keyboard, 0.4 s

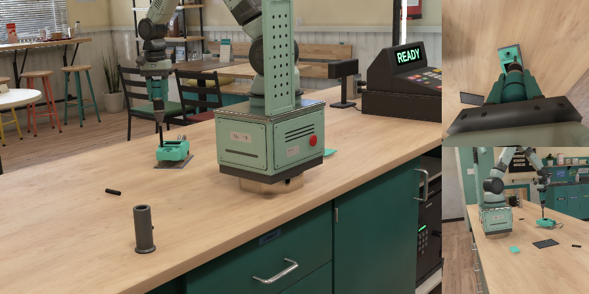R -222 318 1874, 0 100 0, -97 0 24, 36. Camera 552, -1 26 97, 100 5 0

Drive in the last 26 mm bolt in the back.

> r2 x36
